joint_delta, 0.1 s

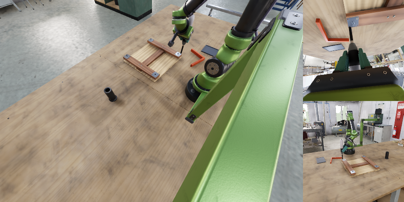R joints 19 -1 10 140 -75 60 108, 248 -186 150, 1 -68 -73, 100 1 0, 32. Camera 19 449 527, 29 -37 -88, -79 -61 0

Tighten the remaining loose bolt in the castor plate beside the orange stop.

R500506499503495497510490
